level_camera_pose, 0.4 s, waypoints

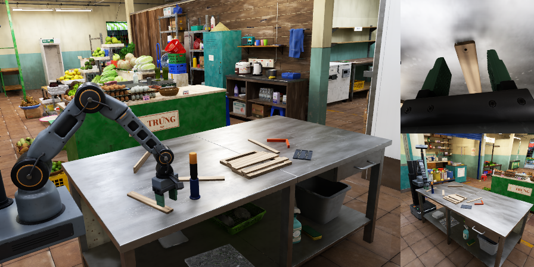R -158 601 1143, 0 100 -1, -66 0 -75, 56. Base. Camera 1415, -1 28 96, 100 4 0
R461650536500600499434500425056 B500500500

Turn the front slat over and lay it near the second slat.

R459654538501600499435500424050
